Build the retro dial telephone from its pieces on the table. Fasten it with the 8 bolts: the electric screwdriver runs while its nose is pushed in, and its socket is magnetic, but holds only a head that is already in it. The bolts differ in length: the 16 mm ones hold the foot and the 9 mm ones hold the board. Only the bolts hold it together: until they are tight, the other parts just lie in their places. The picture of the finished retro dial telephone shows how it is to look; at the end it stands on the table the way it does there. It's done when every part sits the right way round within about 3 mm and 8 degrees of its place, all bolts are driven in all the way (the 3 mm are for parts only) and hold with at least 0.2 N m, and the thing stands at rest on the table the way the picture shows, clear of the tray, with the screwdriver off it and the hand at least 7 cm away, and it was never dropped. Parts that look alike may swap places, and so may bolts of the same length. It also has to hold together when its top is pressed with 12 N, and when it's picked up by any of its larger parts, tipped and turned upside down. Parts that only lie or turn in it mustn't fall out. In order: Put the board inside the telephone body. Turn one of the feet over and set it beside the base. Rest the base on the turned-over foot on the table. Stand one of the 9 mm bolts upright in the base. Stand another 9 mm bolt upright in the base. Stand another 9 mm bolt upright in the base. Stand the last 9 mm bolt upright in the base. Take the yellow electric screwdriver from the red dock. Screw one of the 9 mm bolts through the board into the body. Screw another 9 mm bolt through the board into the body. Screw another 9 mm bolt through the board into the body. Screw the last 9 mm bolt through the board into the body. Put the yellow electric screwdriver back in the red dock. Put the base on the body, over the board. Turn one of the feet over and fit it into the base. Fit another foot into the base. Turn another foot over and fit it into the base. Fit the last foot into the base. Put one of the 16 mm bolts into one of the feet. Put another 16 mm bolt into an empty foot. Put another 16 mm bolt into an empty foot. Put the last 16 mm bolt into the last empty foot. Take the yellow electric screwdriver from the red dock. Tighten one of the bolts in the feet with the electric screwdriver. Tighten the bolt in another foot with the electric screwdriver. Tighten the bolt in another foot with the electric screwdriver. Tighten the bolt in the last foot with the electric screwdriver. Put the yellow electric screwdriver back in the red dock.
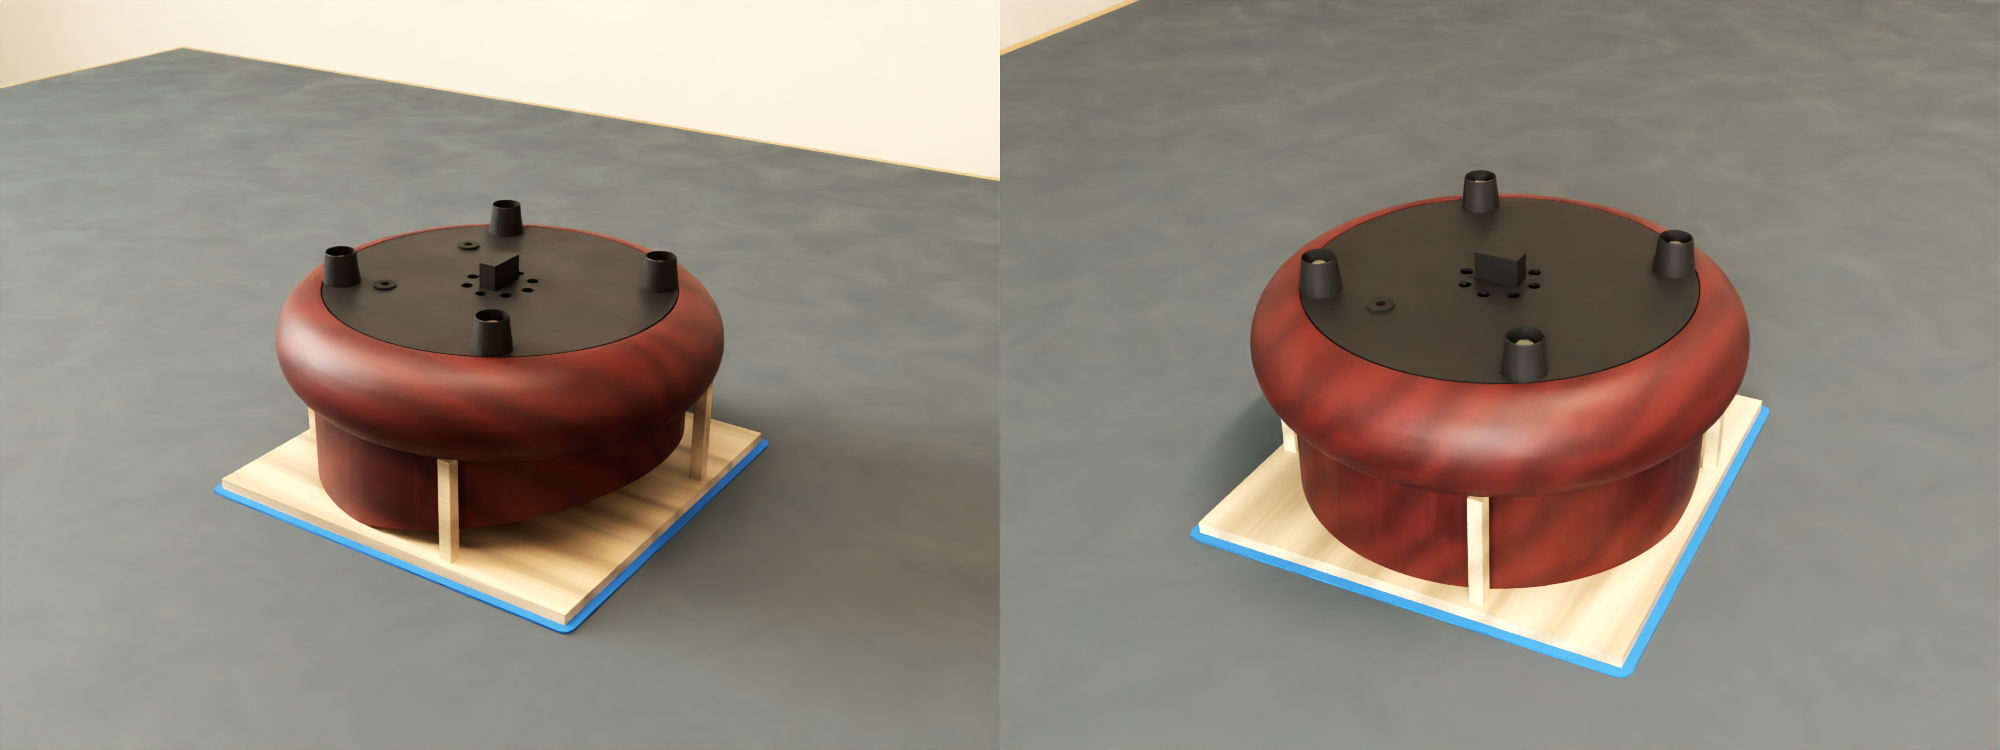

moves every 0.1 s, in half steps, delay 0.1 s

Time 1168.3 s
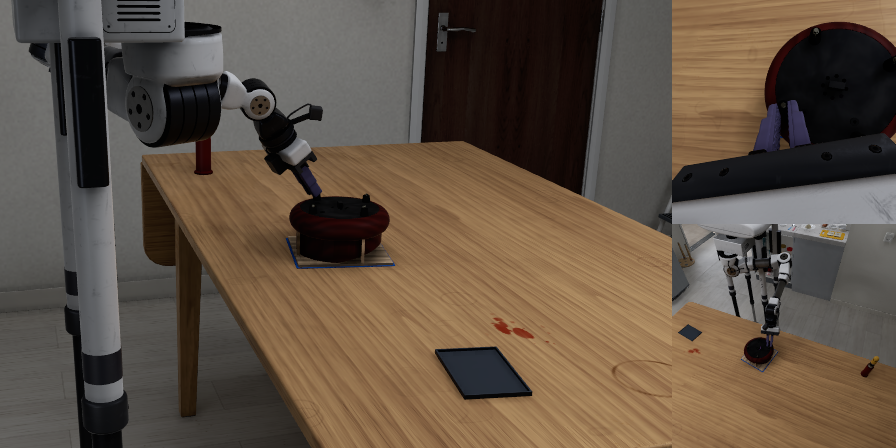C517 R496620695548583530553500415011e392543637

hold
hold
hold
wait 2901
R500492500
R500484500
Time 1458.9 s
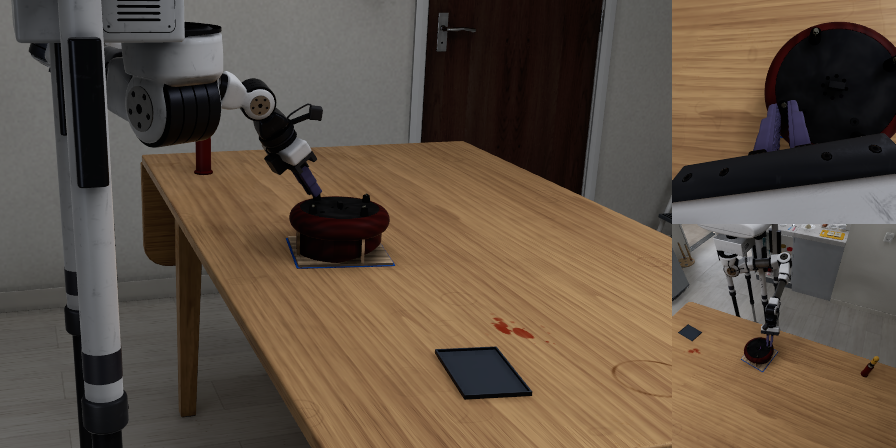C517 R496620695548583530553500415011e392543637

R506474490499500502500
R517468480495500506500
R530466465491500513500
R542468452487500521500
R554472441485500527500
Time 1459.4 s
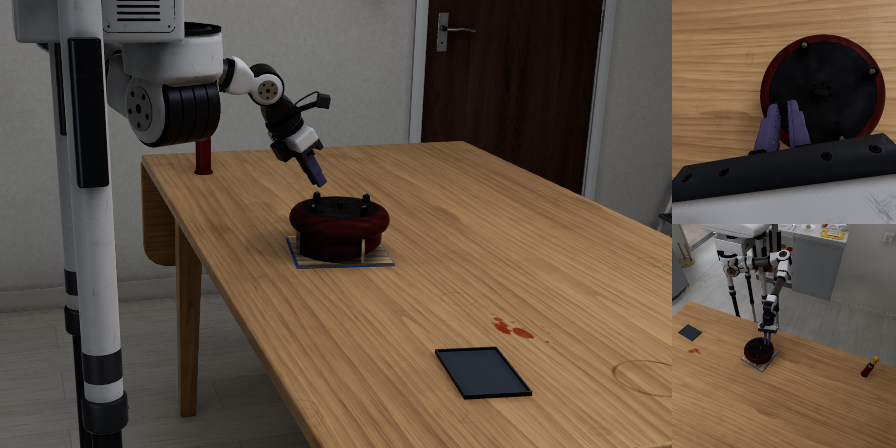C517 R500613689542587526553500415011e398534639

R559472435482500530500e582468537
R559470432482500530500e582482537
R556470429482500530500e585488534
R553470432484500528500e585500534
R551474438483500525500
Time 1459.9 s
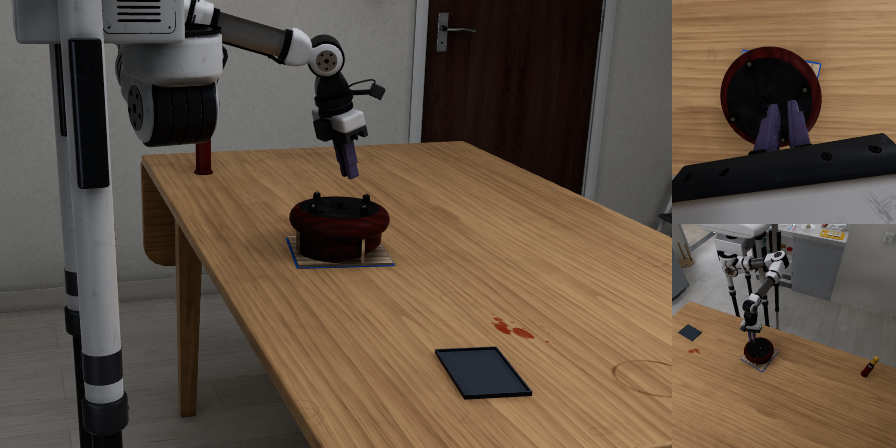C517 R515605672518598512553501415011e420529649

R546476447486500522500
R535478456489500519500
R525484468491500513500
R516492482493500508500
R508498491
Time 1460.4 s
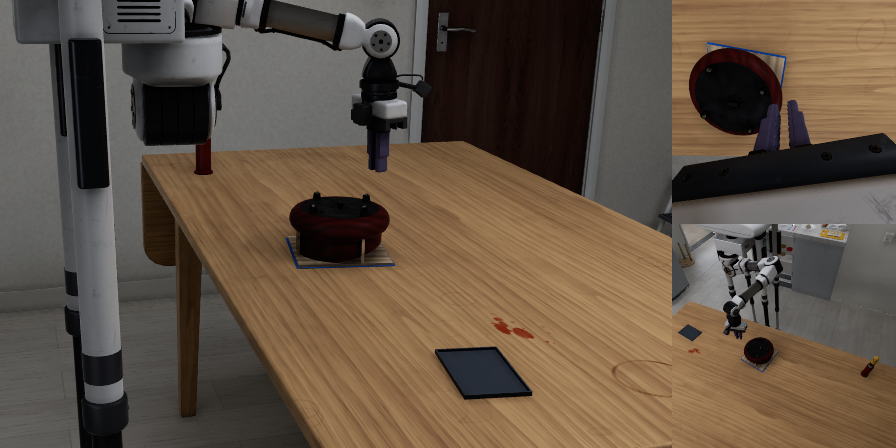C517 R525600660501600501553500415011e436526652

hold
hold
hold
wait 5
B500502500
B500504500
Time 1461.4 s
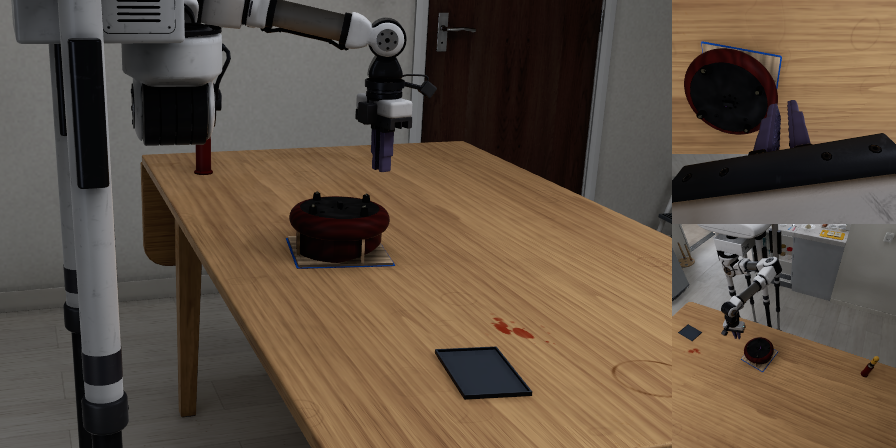C517 R526599660500600500553500415011e436526652

B500507500
B499511500
B499514500
B499517500
B499520500
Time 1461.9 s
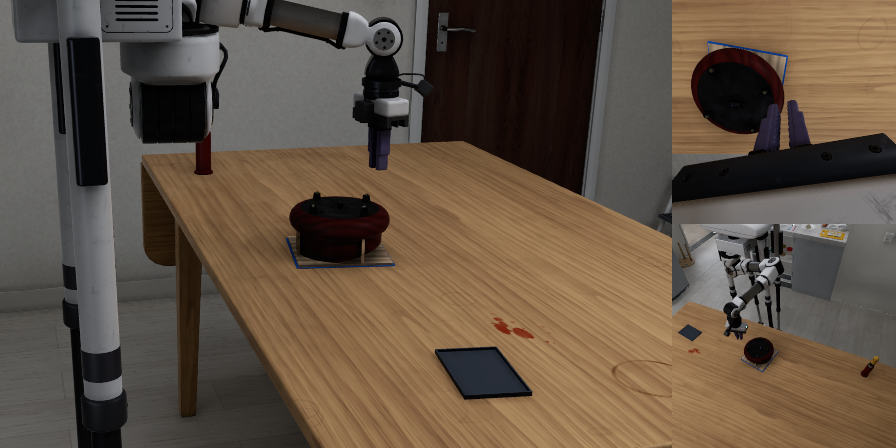C517 R524599664500600500553500415011e434526657

B498523499
B498526499
B498528500
B498530500
B498533500
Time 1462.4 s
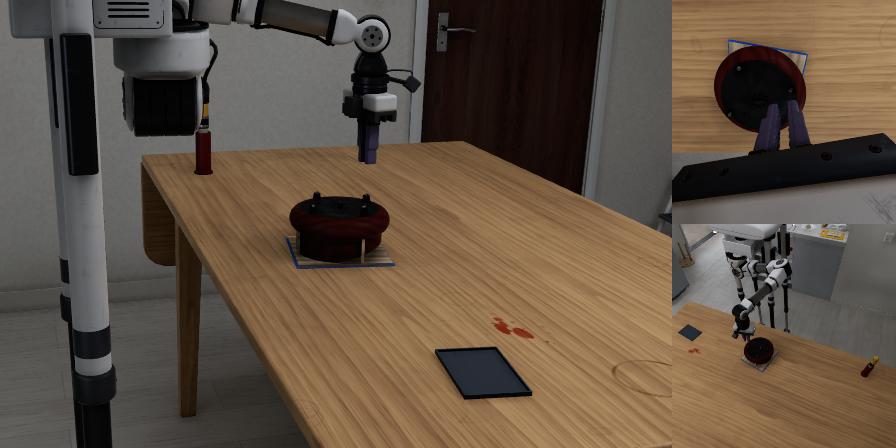C517 R519599677500600500553500415011e429526670

B498535500
B498537500
B498539499
B498541499
B498542500
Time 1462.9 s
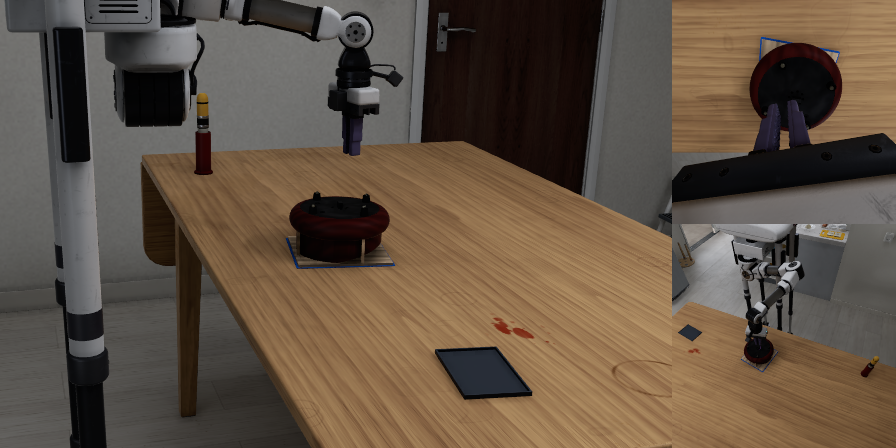C517 R511599694500600500553500415011e421526689

B497543500
B497544499
B497545499
B497546500
B497546500
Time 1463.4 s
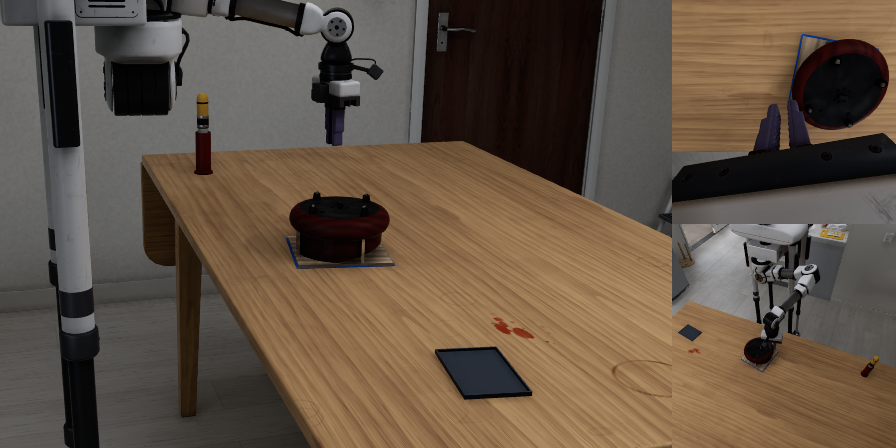C517 R503599716500600500553500415011e412526711

B497546499
B498546499
B498546500
B497546500
B497545500
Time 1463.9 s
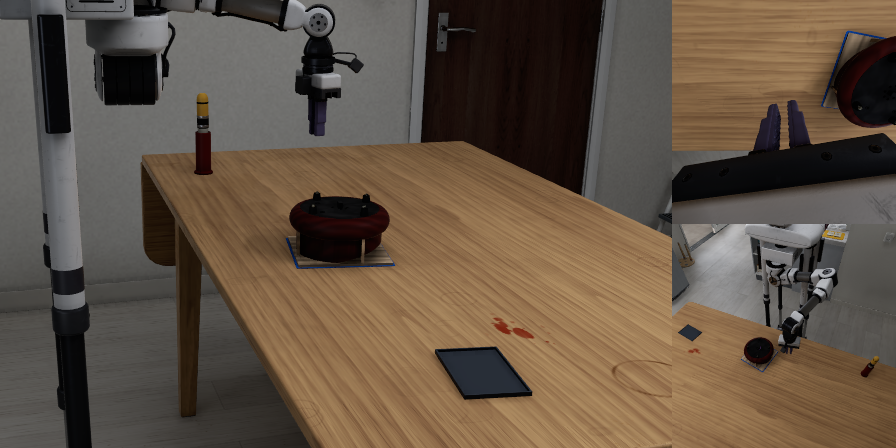C517 R494600739500600500552500415011e403526733

B497544499
B498543499
B498541499
B498540500
B497538500
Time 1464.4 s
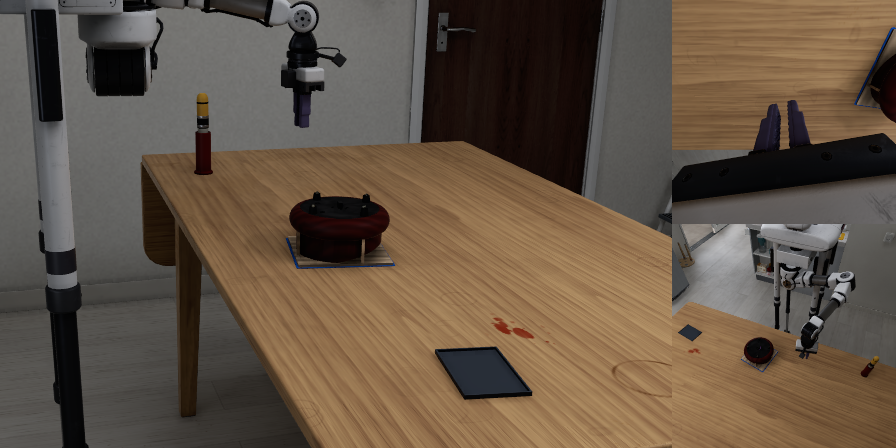C517 R485600760500600500552500415011e395526754

B497536500
B498534500
B498532500
B498529499
B498527499
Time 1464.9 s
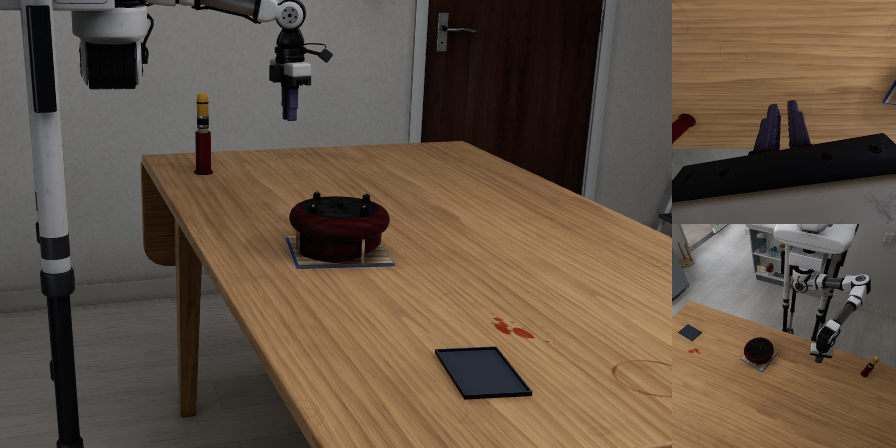C517 R478600777500600500552500415011e388526771

B499524500
B499522500
B499519500
B499516500
B499512500
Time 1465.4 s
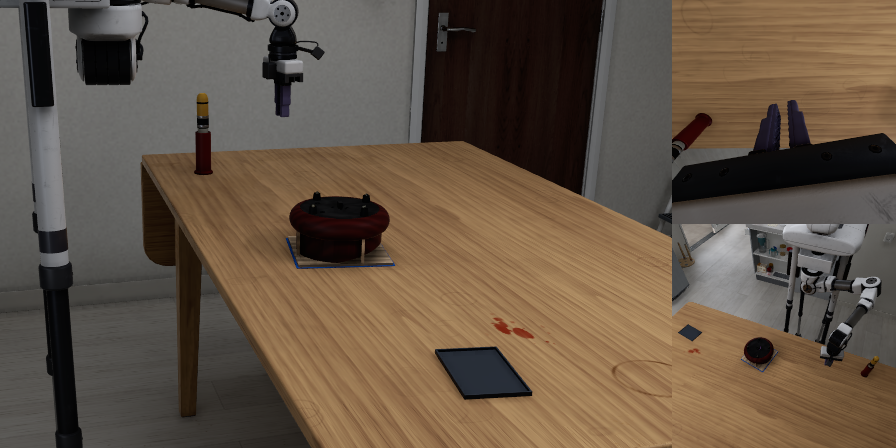C517 R474599788500600500552500415011e384526781

B499509500
B500506500
hold
hold
hold
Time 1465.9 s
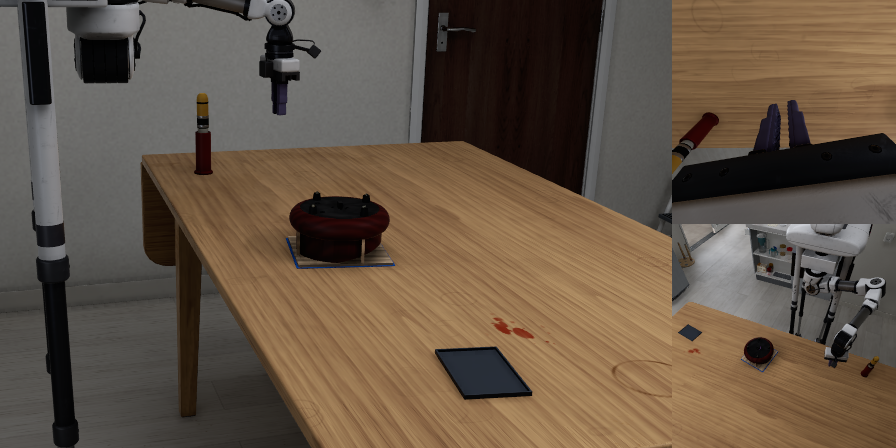C517 R472599791500600500552500415011e383526784

hold
hold
hold
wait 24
R500500500500500500504
R496500505500502500500
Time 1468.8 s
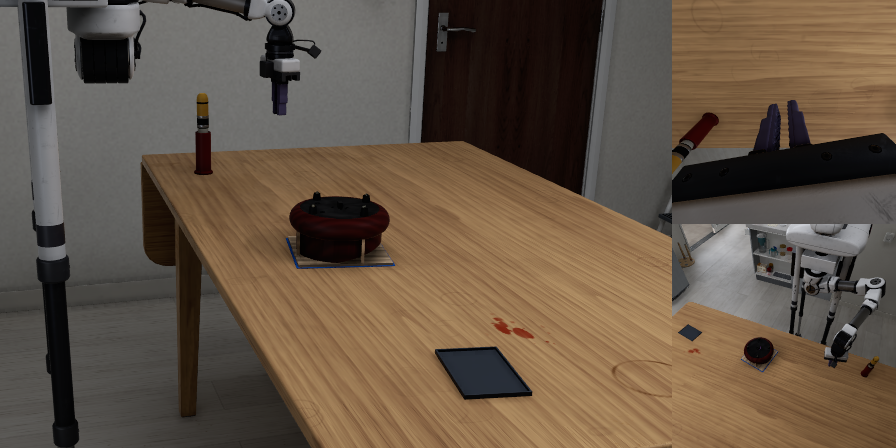C517 R472599791500600500552500415011e383526784

R489498509500506500514
R479494519500512500500
R469492526500520500524
R458492540500526500500
R445490548500532500506
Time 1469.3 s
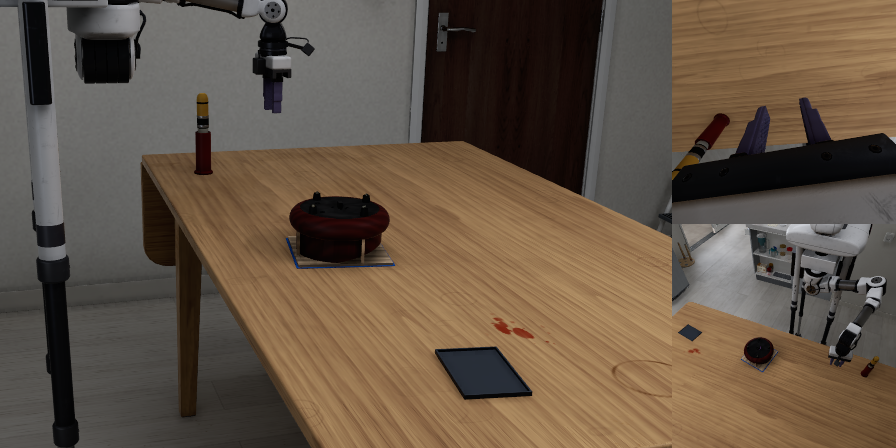C517 R466598797500600500540500408039e377527783

R437488551500536500500
R436488553502538501500
R437488554502538501500
R437486554500538500500
R437488554500538500500
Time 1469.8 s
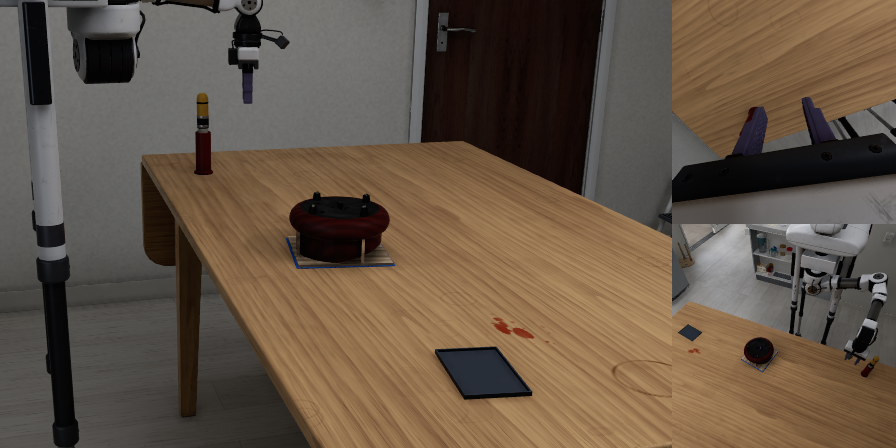C517 R449595810500600501506501400044e363530780

R437488554500538500504
R437488554500538500500
R436488553500536500500
R436488553502536501497
R439488553502536501500
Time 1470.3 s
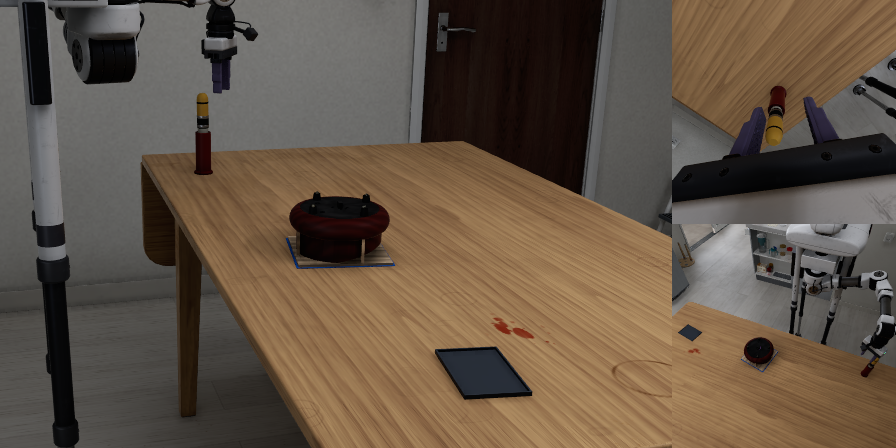C517 R432591825500600501472501404048e354533777

R447492546499534502500
R456498539500528500500
R471506525502518501500
R488516511
R497516503500502500500
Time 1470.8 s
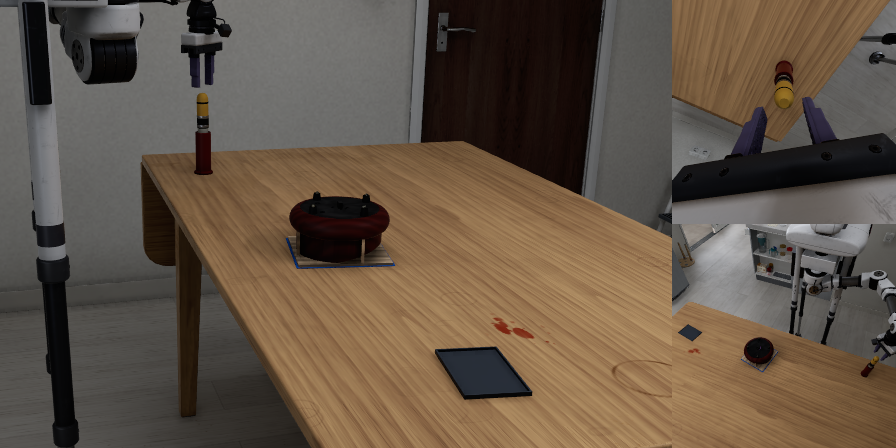C517 R422592833500600501453501412046e351535776

hold
R500500500
hold
hold
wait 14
R500504500
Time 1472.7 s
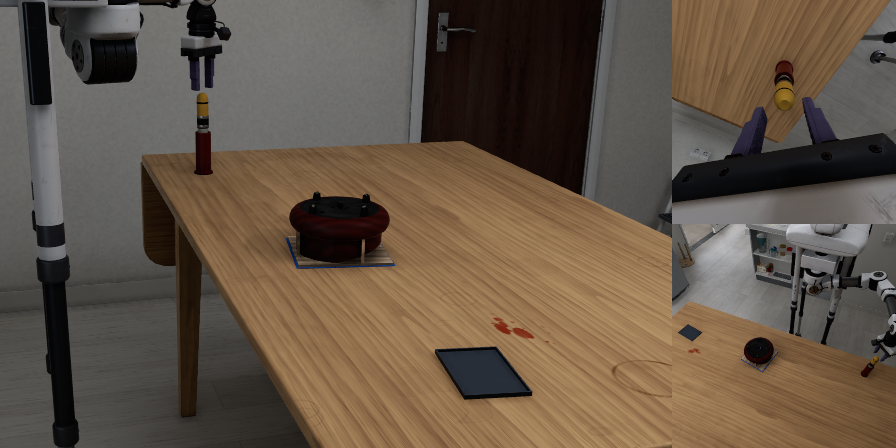C517 R422593833500600501453501412046e351536776

R501512498
R501524498
R500536500
R500546503
R502550501
